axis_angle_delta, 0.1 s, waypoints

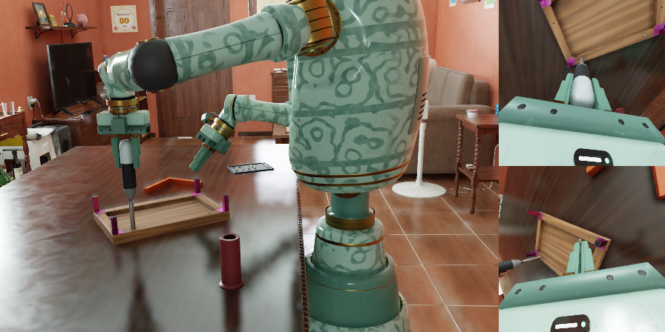R 452 -18 108, 51 38 -78, -8 -87 -48, 2. L 472 277 192, 1 -1 -100, -95 -30 0, 32. Base. Camera -226 1250 483, 36 -90 -26, -93 -37 -3

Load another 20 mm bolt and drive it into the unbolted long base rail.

right position: 0.4 4.5 -1.0; rotation: -0.55 -0.53 0.64 21.7; gripper: 0.0
left position: 0.0 0.0 -0.5; rotation: -0.96 0.27 -0.04 0.7; gripper: 2.2
base: 0.0 0.0 0.0
